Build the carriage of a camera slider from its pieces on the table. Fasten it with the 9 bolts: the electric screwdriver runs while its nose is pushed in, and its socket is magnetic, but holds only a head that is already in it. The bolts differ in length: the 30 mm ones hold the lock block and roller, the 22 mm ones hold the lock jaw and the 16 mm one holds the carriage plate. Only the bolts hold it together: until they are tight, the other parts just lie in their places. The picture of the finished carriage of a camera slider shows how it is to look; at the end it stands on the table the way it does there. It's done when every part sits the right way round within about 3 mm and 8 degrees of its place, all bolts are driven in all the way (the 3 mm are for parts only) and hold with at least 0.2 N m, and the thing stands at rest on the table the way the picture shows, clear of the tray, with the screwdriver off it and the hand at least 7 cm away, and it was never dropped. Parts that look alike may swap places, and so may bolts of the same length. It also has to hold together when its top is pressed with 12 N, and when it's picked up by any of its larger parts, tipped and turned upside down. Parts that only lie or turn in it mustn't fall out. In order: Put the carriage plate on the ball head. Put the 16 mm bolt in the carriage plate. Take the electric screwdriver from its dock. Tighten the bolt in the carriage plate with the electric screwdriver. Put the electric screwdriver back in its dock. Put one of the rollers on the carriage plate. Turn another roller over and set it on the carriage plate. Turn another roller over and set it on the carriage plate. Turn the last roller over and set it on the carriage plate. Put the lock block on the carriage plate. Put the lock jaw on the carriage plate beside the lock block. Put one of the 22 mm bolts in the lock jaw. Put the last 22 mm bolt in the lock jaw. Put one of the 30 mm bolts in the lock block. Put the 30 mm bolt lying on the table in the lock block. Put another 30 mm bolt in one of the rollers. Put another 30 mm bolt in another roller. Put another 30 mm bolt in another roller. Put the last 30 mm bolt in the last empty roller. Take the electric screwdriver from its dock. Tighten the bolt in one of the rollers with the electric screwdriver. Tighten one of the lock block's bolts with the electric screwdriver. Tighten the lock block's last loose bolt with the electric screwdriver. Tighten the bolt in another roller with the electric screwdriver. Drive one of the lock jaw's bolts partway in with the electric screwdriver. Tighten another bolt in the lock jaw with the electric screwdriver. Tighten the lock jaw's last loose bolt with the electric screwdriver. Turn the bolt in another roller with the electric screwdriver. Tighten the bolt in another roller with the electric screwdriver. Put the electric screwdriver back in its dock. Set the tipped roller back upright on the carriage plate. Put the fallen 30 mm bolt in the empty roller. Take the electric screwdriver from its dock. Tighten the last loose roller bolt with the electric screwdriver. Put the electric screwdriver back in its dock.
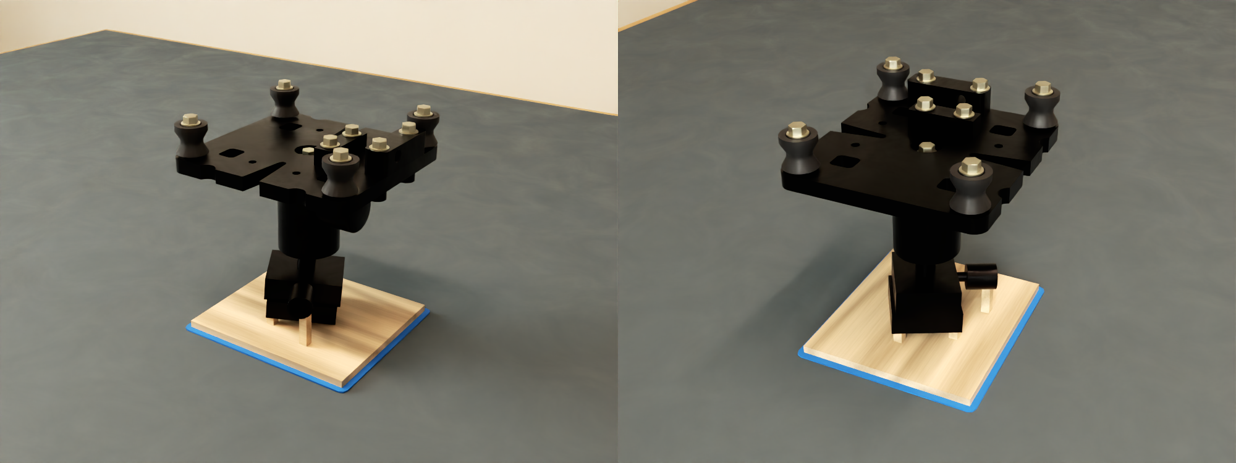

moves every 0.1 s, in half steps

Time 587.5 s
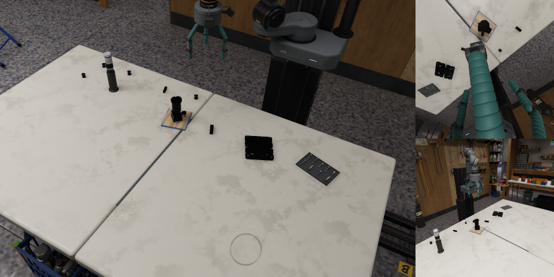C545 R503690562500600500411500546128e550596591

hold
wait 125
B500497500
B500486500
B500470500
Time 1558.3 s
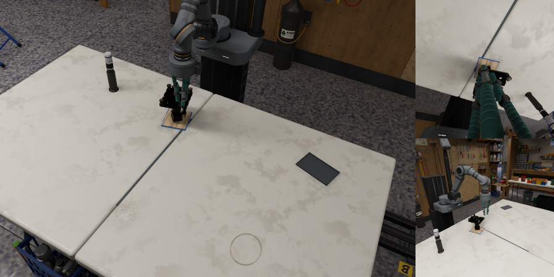C545 R480727534498600500430499429022e493632588

R500506500
hold
hold
hold
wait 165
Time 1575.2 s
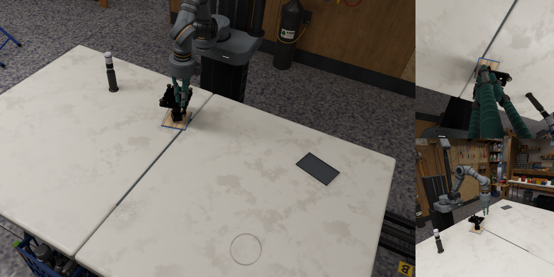C545 R480728534498600500430499429022e493632588

R498502503498504499500
R497504508497512498503
R497506512494520498500
R497508512491524499505
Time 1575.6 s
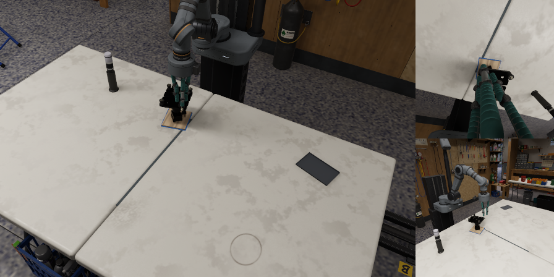C545 R480729536499600497423497437027e492631590

R496508514491528499500
R495508516491530499500
R496508514492528497500
R496508514492524497503
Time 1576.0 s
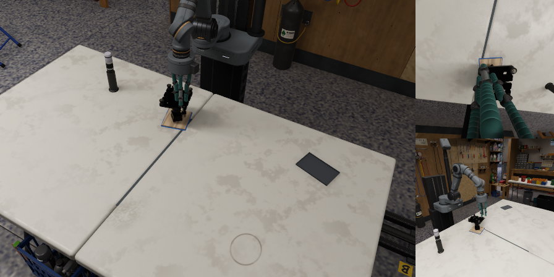C545 R479731539499600490411495455029e493629595

R495508511494518498500
R497506508496512500500
R498502503
R499500502500502500500
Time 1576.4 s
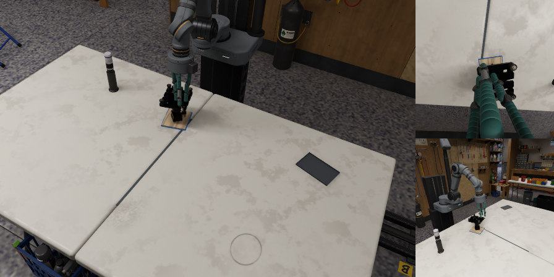C545 R478732540499599487408494462031e493628598

hold
R500500500
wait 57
R500502500
R501506498
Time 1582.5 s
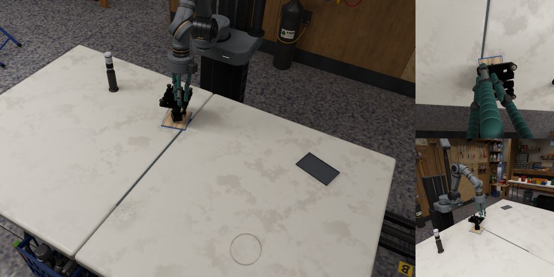C545 R478732540499599488408494462031e493628598

R499510497
R499512497
R501512498
R501512498
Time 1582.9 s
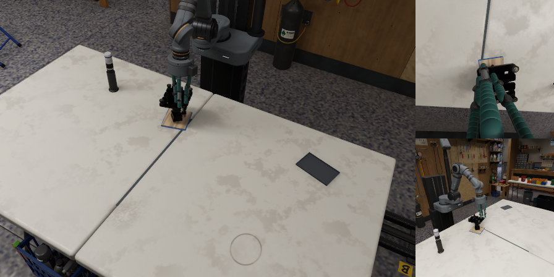C545 R478734540499599488408494462031e493628596

R500510500
R500510500
R498510499
R499512497
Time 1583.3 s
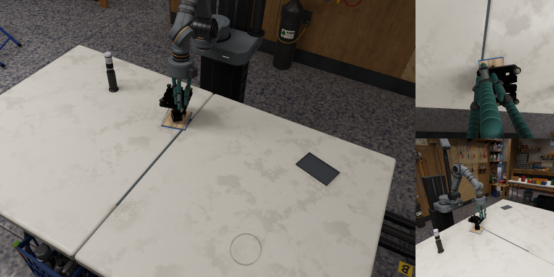C545 R478737539499599488408494462031e492629595

hold
hold
hold
hold
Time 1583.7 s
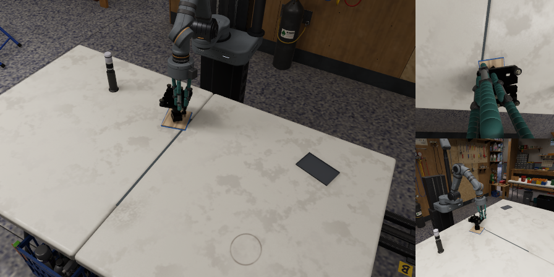C545 R478737539499599488408494462031e492629594

hold
R500500500502500501470
hold
hold
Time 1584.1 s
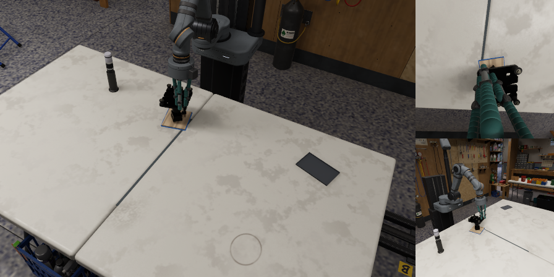C545 R478737540498599489408494462025e492629594

hold
hold
hold
hold
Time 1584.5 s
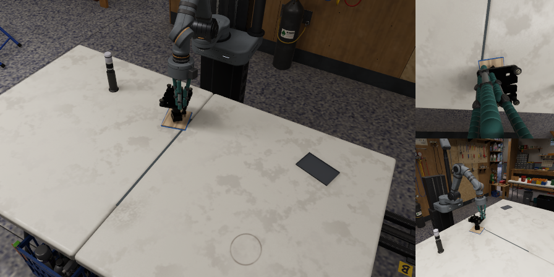C545 R478737539498599488408494462019e492629594

hold
hold
hold
hold
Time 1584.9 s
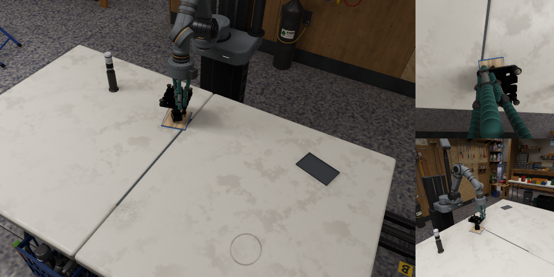C545 R478737539498599488408494462019e492629594

hold
hold
hold
hold
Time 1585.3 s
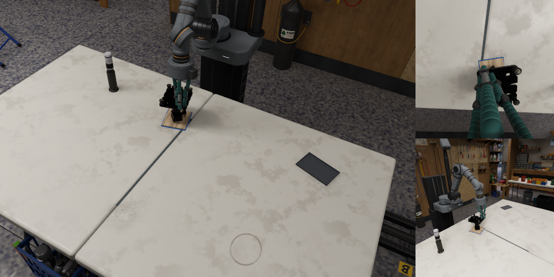C545 R478737539498599488408494462019e492629594

hold
hold
hold
hold
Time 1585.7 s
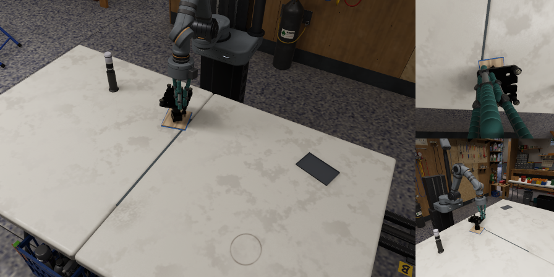C545 R478737539498599488408494462019e492629594

hold
hold
hold
hold
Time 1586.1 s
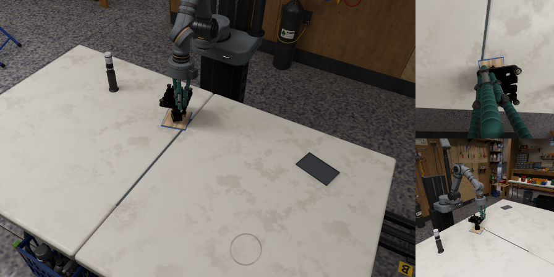C545 R478737539498599488408494462019e492629594

hold
hold
hold
hold
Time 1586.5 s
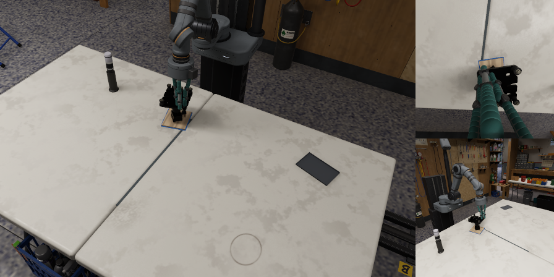C545 R478737539498599488408494462019e492629594

hold
hold
hold
hold
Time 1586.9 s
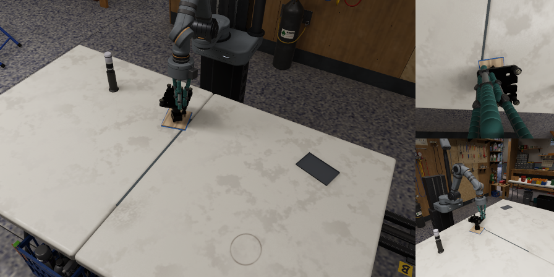C545 R478737539498599488408494462019e492629594

hold
hold
hold
hold
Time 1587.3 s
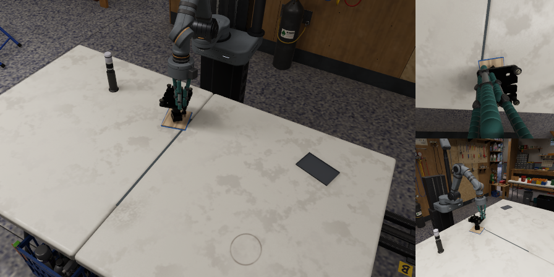C545 R478737539498599488408494462019e492629594

hold
hold
hold
hold
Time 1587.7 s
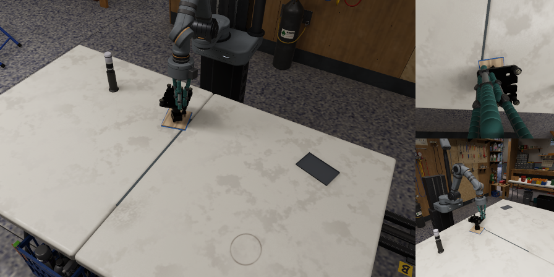C545 R478737539498599488408494462019e492629594

hold
hold
hold
hold
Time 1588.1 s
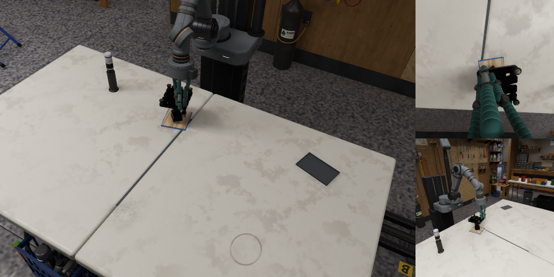C545 R478737539498599488408494462019e492629594

hold
hold
hold
hold
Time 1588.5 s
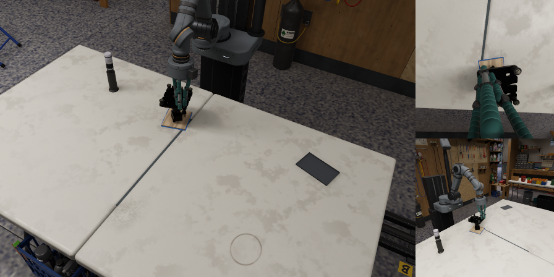C545 R478737539498599488408494462019e492629594

hold
hold
hold
hold
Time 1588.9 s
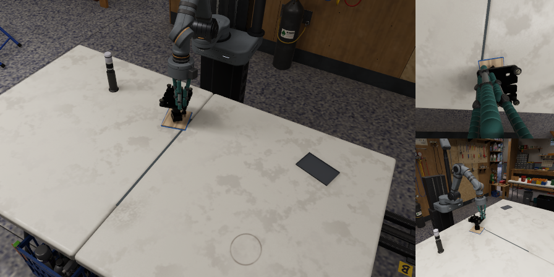C545 R478737539498599488408494462019e492629594

hold
hold
hold
hold
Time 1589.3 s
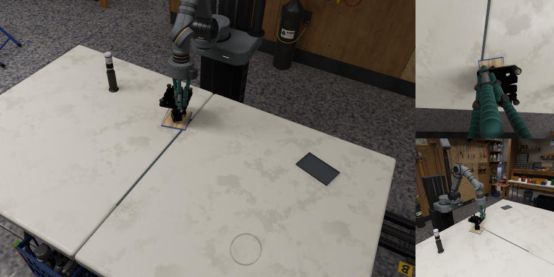C545 R478737539498599488408494462019e492629594

hold
hold
hold
hold
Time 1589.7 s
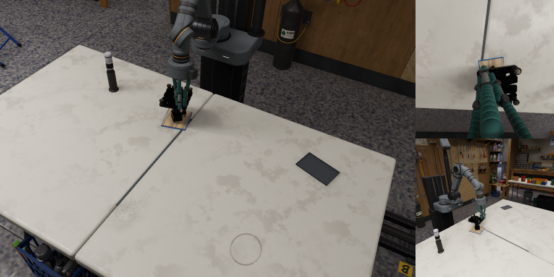C545 R478737539498599488408494462019e492629594

hold
hold
hold
hold
hold
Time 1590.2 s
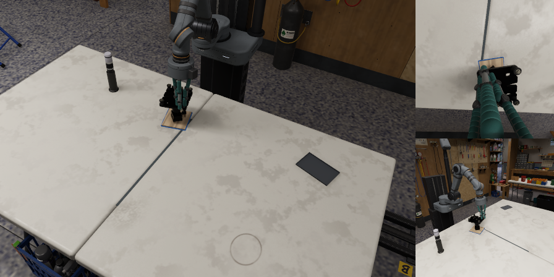C545 R478737539498599488408494462019e492629594

hold
R501500503
hold
R501500503
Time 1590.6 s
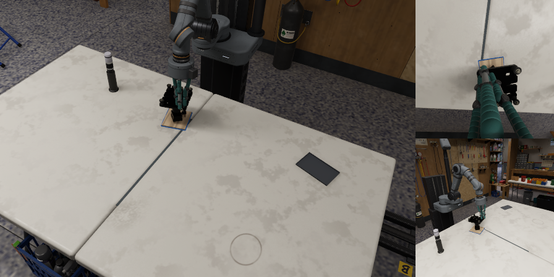C545 R478737540498599488408494462019e492629594

hold
R499500502
R499498502
hold
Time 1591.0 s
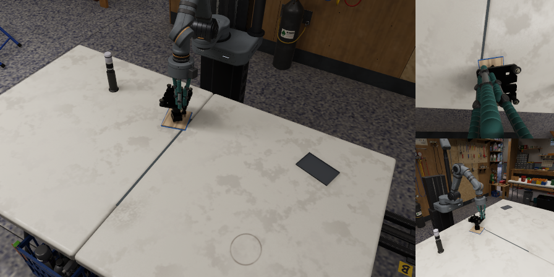C545 R478737540498599488408494462019e492629595

R499498502
hold
hold
hold
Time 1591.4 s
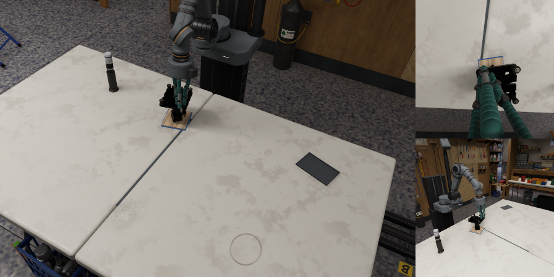C545 R478737540498599488408494462019e492629595

hold
hold
hold
hold
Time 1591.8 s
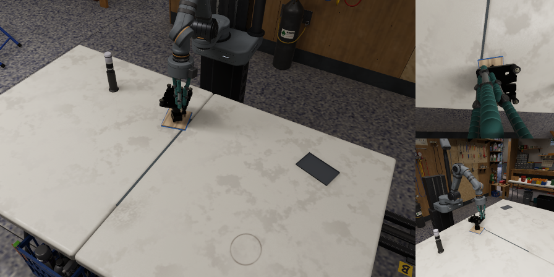C545 R478737540498599488408494462019e492629595

hold
hold
hold
hold
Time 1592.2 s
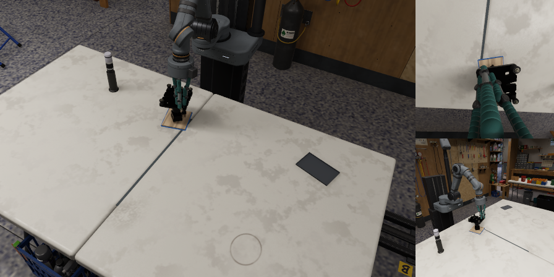C545 R478737540498599488408494462019e492629595

hold
hold
hold
hold
